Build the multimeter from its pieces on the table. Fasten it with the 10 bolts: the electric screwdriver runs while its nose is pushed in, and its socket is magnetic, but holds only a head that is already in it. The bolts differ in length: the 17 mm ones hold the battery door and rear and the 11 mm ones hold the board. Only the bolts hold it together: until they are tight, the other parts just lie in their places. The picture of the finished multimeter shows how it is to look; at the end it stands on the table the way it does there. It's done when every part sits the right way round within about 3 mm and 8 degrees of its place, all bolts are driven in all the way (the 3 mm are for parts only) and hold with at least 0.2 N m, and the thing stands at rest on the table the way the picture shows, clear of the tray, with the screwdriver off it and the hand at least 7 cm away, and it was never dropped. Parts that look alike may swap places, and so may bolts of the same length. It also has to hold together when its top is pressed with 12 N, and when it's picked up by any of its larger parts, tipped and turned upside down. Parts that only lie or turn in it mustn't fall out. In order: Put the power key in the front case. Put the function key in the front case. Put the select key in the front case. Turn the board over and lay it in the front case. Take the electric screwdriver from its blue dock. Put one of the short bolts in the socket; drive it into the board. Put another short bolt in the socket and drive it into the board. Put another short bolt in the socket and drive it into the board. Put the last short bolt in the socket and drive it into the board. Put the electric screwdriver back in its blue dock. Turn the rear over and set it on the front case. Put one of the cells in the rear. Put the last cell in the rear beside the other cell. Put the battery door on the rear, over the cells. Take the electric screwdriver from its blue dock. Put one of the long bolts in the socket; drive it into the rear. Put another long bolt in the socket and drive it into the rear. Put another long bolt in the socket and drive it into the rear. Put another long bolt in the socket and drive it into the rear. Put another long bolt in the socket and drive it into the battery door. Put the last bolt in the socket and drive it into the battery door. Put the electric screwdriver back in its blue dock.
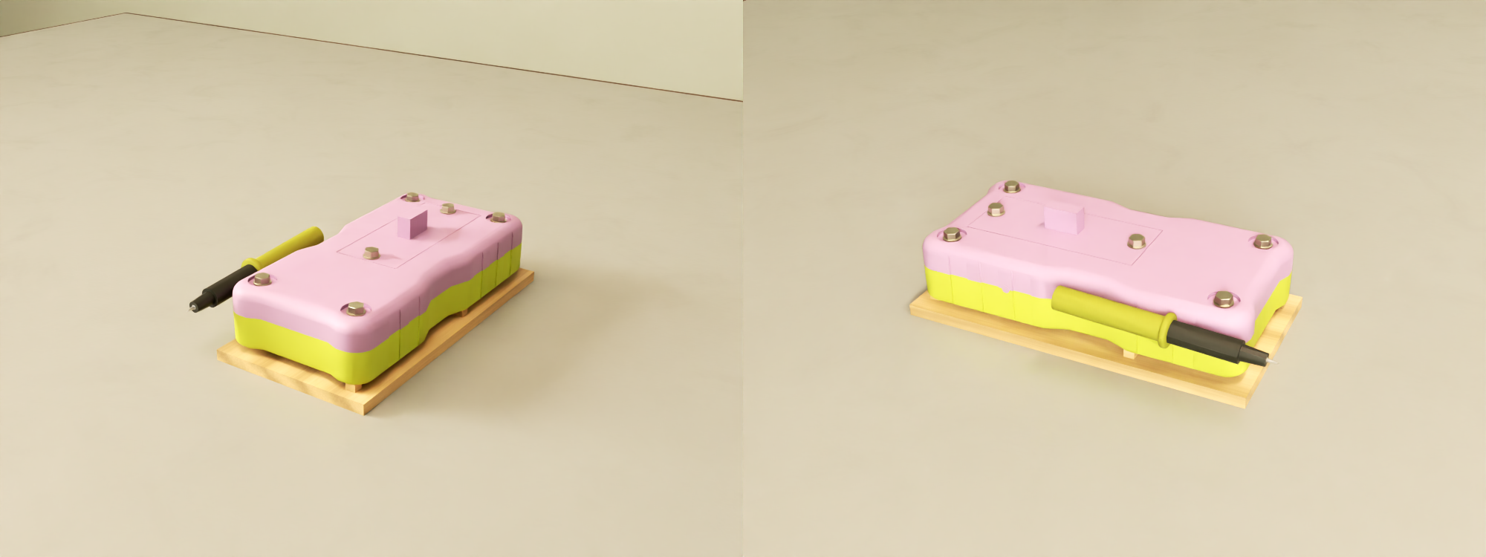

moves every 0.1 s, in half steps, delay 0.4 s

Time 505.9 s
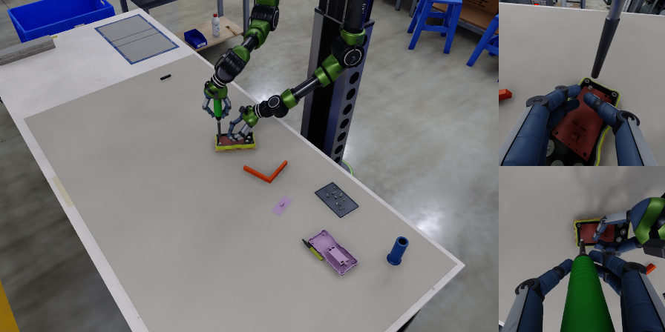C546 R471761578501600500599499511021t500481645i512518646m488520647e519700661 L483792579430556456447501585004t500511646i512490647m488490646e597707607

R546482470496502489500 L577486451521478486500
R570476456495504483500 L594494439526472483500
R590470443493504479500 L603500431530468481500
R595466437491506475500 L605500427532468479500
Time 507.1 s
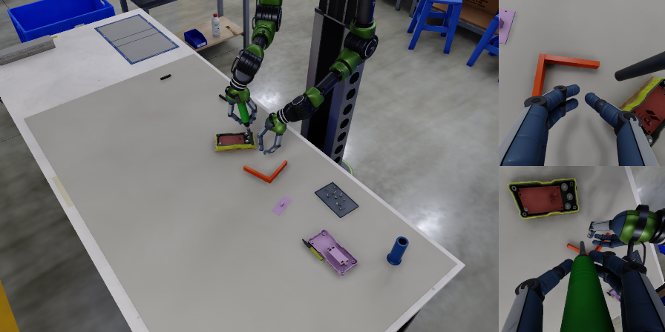C546 R503752556527595488596473506021t500481645i512518646m488520647e522694648 L523790553466587464416490554008t500513646i512488647m488488646e611706619

R532486479496502492500 L602500425530468478500
L604500426530468478500
R503494500 L606498426530468478500
R500494503498500499500 L608496424532468479500
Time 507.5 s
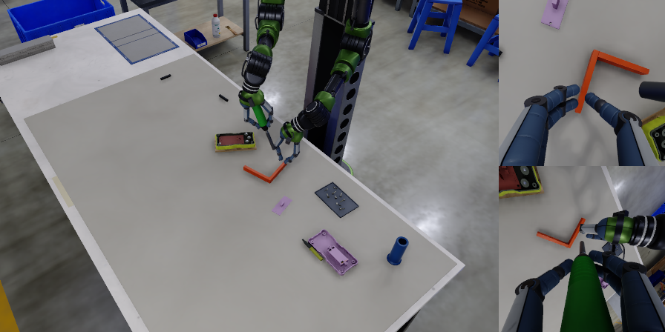C546 R518747546538591483592462505021t500481645i512518646m488520647e525690641 L542791541483596478406491534008t500513646i512488647m488488646e605707618

L606498426533468477500
L605500427533468477500
L599504432532470479500
Rt500510497 L589506438528472481500
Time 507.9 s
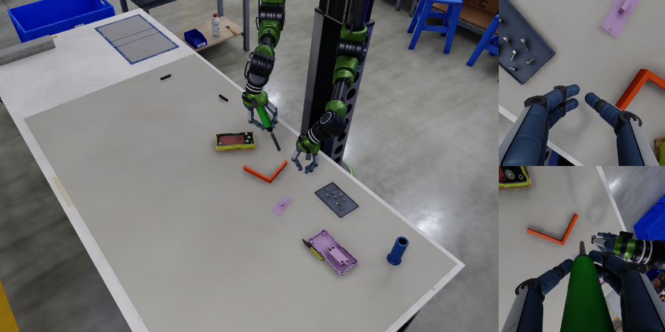C546 R519746544540590482592460505021t500480645i512518646m488520647e525690641 L561791528498600494401499514008t500513646i512488647m488488646e599707608

L568510452521480486500
L543510468513486490500
L521508486
hold
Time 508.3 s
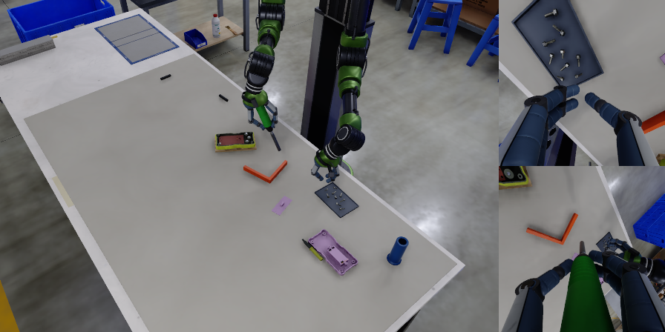C546 R519746544540590482591460505021t500480645i512518646m488520647e525690641 L579792516509598515401510496008t500513646i512488647m488488646e598706590

hold
hold
hold
R500498503
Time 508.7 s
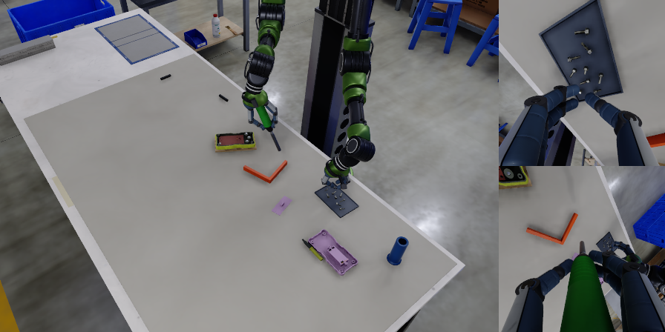C546 R519746544540590482591460505021t500481645i512518646m488520647e525690641 L585794512512597521401515491008t500513646i512488647m488488646e598704582

hold
hold
hold
hold
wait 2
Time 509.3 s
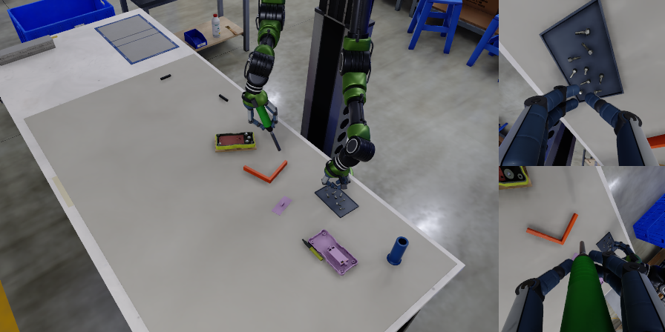C546 R519746544540590482591460505021t500481645i512518646m488520647e525690641 L585794512513597521402515491008t500513646i512488647m488488646e598704582

hold
Rm500491498
hold
hold
Ri500494497
hold
hold
Ri500494498
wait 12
Rm500491497
hold
hold
hold
L502504497497502500500
L505512491493502505500
L507524485489504507500
L508536483485504509500
L505536487487504507500
L506528492
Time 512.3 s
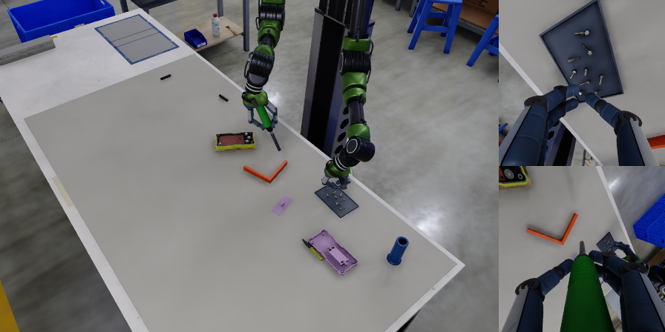C546 R519746544540590482591460505021t500480645i512518646m488520647e525690641 L585795511512597519401514492008t500513646i512488647m488488646e599704581

L502514497
hold
hold
hold
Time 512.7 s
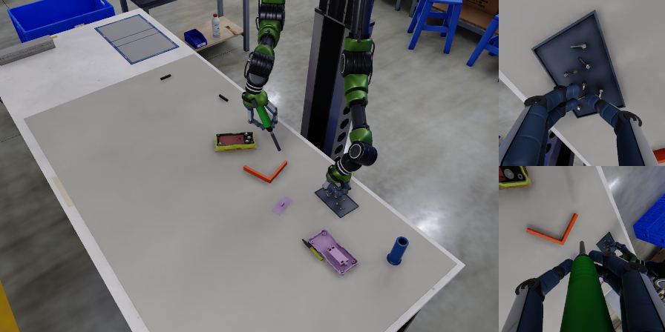C546 R519746544540590482591460505021t500480645i512518646m488520647e525690641 L586801508508599513401509493008t500513646i512488647m488488646e599703578

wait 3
L500500503
L499500502
L499502502
L499502502
